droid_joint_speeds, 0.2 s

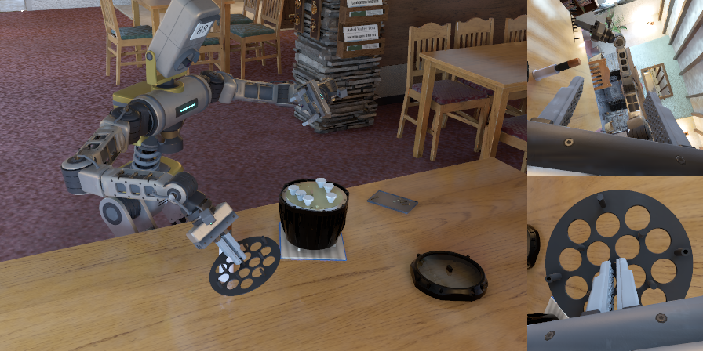R joints 78 74 -72 82 89 -55 33, 573 -458 203, 65 13 -74, -29 -87 -41, 6. L joints 68 52 -51 97 148 -56 -2, 462 86 375, 1 -100 -5, -53 -5 85, 71. Torso joints 350. Base. Camera 1179 -1481 991, -42 79 -44, 88 48 2

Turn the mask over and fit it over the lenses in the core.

[0.16, 0.06, -0.15, 0.54, 0.15, 0.37, 0.23, 1.00, -0.22, -0.35, 0.26, -0.03, -0.25, 0.08, 0.06, 0.35, 0.010, 0.000, 0.000, 0.00]
